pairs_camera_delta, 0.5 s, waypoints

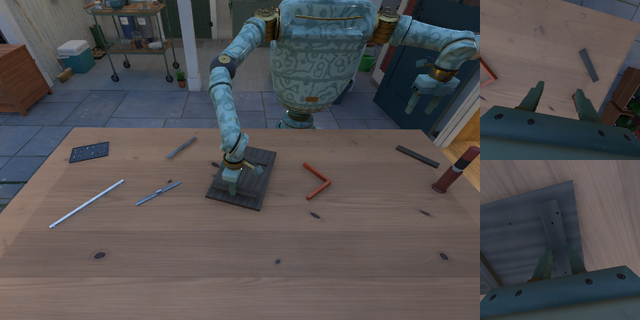R -19 100 836, -1 73 69, -29 66 -70, 29. L 636 -178 832, -1 72 69, 100 1 0, 60. Base. Camera 690, 1 -72 -69

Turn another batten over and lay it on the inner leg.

R: position x=+0 y=+6 z=+6 rotation rx=+0.0 ry=+0.4 rz=+0.0 grip=-10 | L: position x=+0 y=+0 z=+0 | base forward=-1 left=-1 turn_left=+0.0
